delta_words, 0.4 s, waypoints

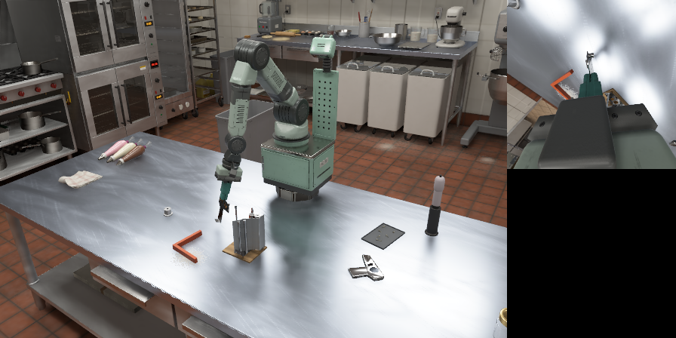R -150 821 1493, -25 96 -10, 91 27 31, 1. Camera 947, -2 43 90, 100 4 0

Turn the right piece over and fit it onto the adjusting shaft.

R left 6 up 5 near 9 tipaway 4 ccw 14 tipright 11 close 1
